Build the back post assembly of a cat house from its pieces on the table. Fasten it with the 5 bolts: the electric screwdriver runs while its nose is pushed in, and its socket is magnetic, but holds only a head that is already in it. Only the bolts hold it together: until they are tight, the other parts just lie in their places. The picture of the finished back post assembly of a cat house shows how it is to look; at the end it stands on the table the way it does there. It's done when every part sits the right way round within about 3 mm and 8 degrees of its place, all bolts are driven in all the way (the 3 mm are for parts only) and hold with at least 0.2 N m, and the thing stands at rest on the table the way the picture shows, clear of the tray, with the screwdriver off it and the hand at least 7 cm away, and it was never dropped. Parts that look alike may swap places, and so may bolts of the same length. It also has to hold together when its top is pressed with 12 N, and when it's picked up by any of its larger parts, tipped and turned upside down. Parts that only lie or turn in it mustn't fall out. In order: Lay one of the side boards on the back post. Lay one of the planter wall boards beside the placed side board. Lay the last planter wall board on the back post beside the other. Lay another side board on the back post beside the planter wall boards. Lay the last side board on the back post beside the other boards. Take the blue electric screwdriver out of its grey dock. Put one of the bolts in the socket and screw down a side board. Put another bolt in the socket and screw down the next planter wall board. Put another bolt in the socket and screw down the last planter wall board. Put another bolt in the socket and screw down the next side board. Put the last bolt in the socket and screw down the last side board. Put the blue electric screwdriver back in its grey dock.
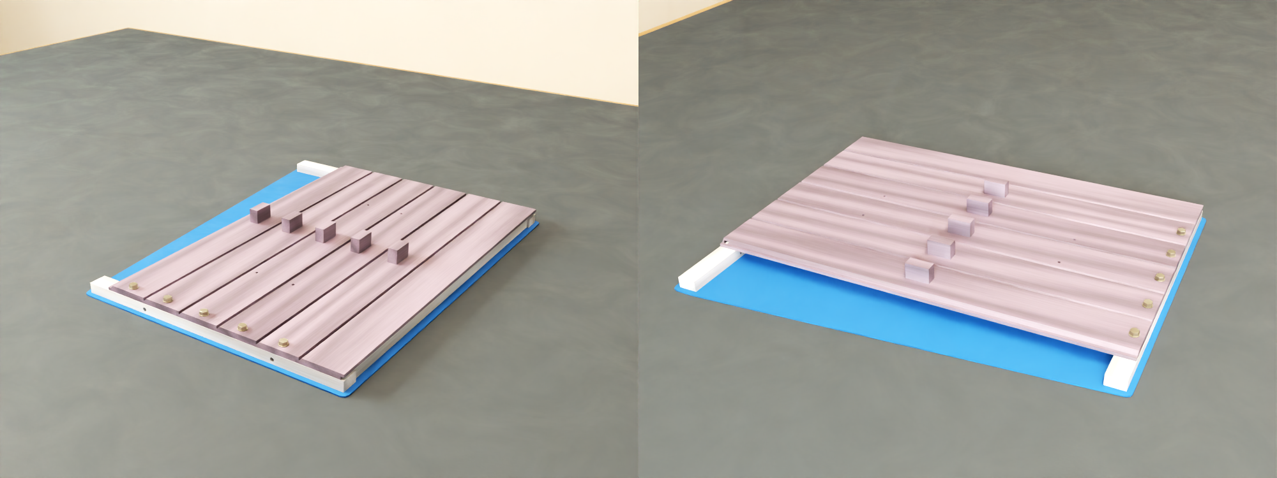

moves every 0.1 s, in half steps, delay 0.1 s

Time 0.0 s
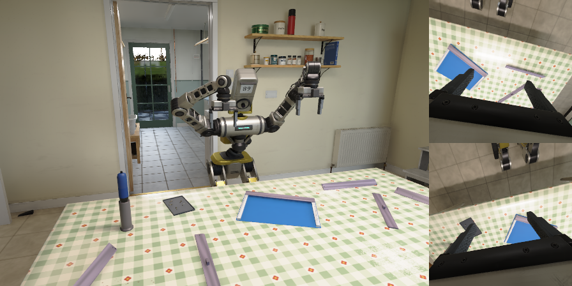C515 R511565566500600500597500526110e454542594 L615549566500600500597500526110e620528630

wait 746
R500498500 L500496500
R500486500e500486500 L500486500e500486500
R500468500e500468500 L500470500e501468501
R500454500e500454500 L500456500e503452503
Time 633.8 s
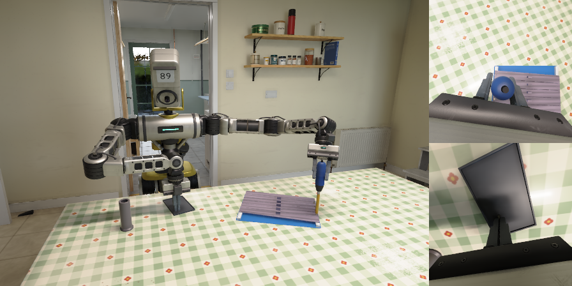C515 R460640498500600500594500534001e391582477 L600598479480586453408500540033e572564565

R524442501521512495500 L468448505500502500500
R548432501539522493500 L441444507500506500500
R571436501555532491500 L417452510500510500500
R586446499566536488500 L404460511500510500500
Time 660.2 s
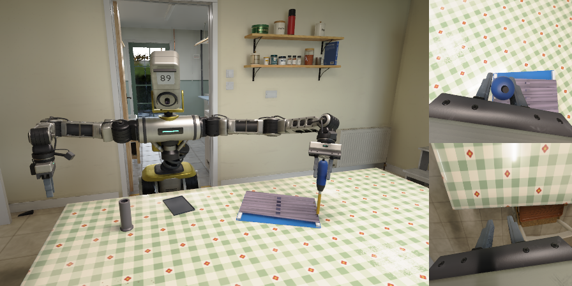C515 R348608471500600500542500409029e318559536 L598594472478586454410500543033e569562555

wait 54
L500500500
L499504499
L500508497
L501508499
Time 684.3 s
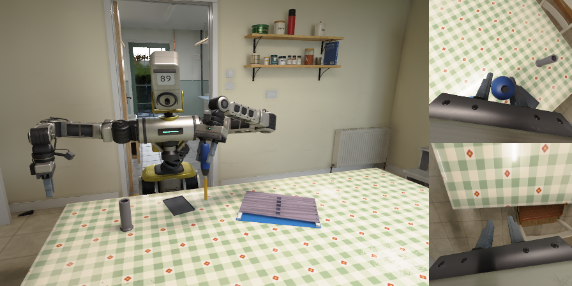C515 R348608471500600500542500409029e318559536 L484575466473586457415500552033e554552530

L397488493499504501500
L398488494500504500500
L397490496500504500500e429470453
Re500502500 L397490499500504500500
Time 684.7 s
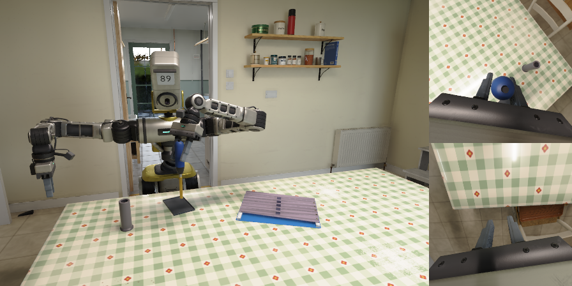C515 R349608471500600500542500409029e318559536 L462573465472586458416500555033e539547518

L400488499499504501500
L400488499500504500500
L399482496499504501500
L397484496499504501500
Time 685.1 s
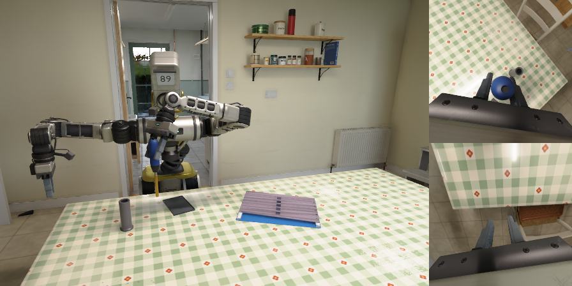C515 R348608471500600500542500409029e318560536 L440571464471586458418500557033e521542511

L397484493499504501500
L401486494500504500500
L411488496
L441502499
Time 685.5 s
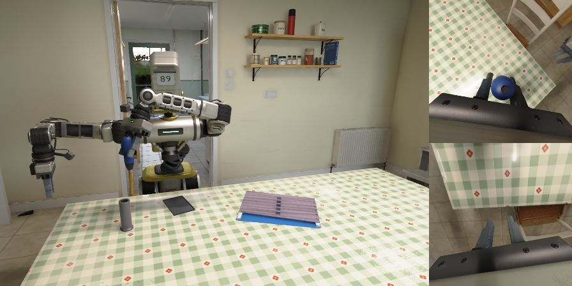C515 R348608471500600500542500409029e318560536 L421569463470586459419500559033e506540509

L472516501499502501500
L494516500
hold
hold
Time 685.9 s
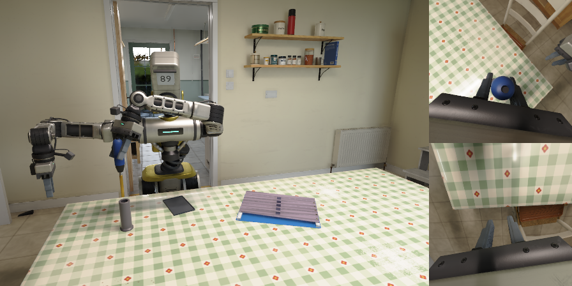C515 R348608471500600500542500409029e318560536 L415571463469586459420500560033e498540508

L500498500
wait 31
L501504501
L503514503
L501526501
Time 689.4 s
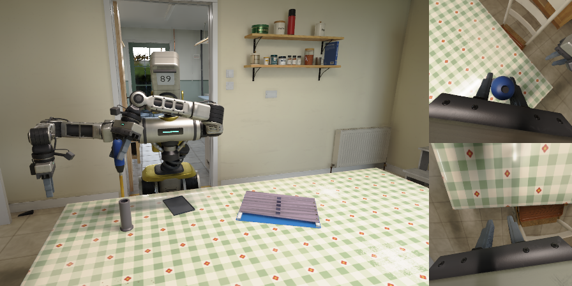C515 R348608471500600500542500409029e318560536 L415572463469586459420500560033e499541508

L501534499
L503550500
L501566501
L500576503
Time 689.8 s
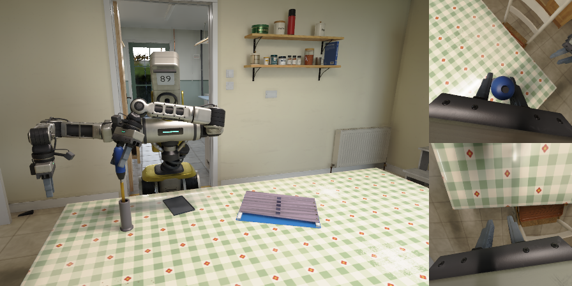C515 R348608471500600500542500409029e318560536 L415579463469586459420500560033e500544507

L499576504
L499568501
L500552500
L501536501
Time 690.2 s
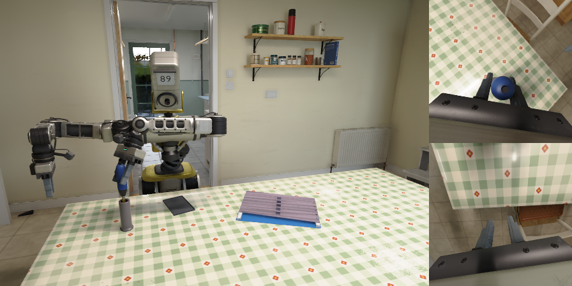C515 R348608471500600500542500409029e318560536 L415595464469586459420500560033e501552505

L501524501
L501514501
hold
hold
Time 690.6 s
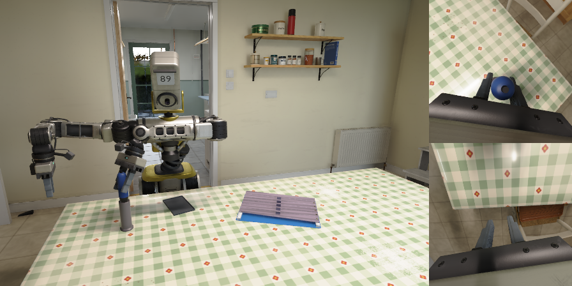C515 R349608471500600500542500409029e318560536 L415602464469586459420500560033e502555504

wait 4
L499502501500500500529
hold
L500502500
hold
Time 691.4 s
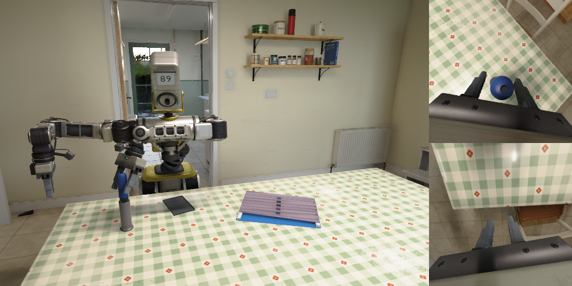C515 R348608471500600500542500409029e318560536 L415602464469586459420500560062e502555504

hold
L503492503
L507482507
L515462517
L521444528
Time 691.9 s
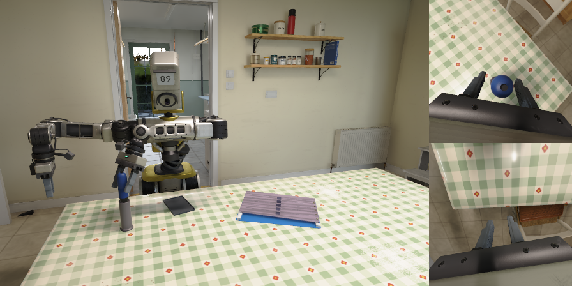C515 R348608471500600500542500409029e318560536 L416600465469586459420500560062e503554505

L525432532
L526432533
L521444525
L512462517
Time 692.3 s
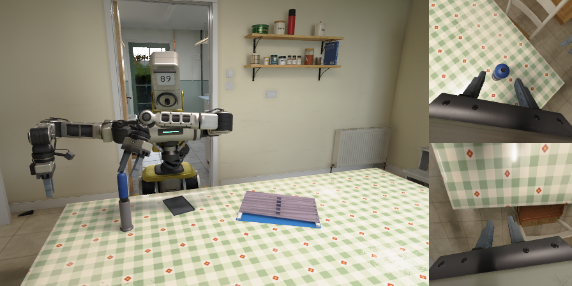C515 R348608471500600500542500409029e318560536 L421585472469586459420500560062e509545507

L505482510
L502494504
hold
hold
